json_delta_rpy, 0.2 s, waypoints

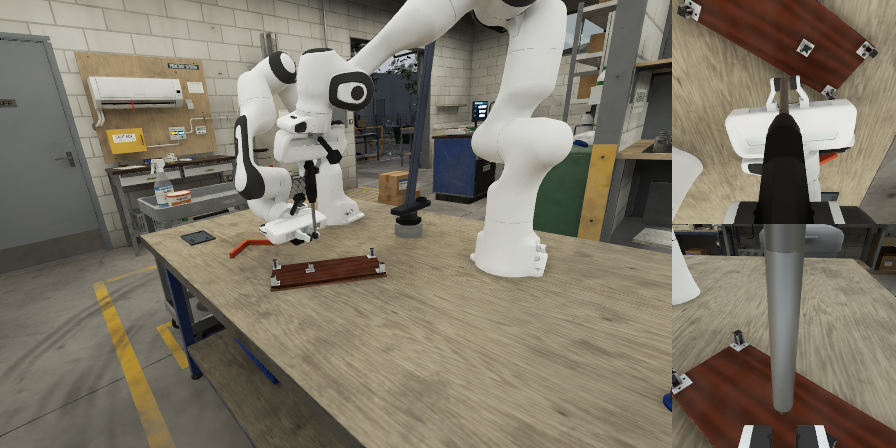R 412 -39 862, -7 96 -27, 100 8 0, 14. L 411 -19 1053, -2 -27 -96, 100 -4 0, 28. Camera 923 667 1168, -62 -72 -30, -74 67 -7

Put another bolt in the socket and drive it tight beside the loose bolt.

{"right": {"position": {"x": -2.5, "y": -6.8, "z": -5.9}, "rotation": {"roll": -2.4, "pitch": -0.2, "yaw": -4.5}}, "left": {"position": {"x": 3.3, "y": -3.7, "z": 21.6}, "rotation": {"roll": 0.3, "pitch": 0.0, "yaw": 0.8}, "grip": 0.00}}
